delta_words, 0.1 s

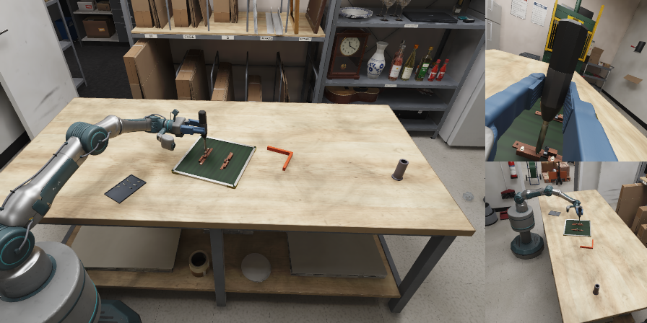R -173 766 1157, 97 -2 -22, -22 0 -97, 33. Base. Camera 926, 1 63 77, 100 -1 0

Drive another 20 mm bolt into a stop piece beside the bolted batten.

R down 2 tipaway 0 close 32 B500500500
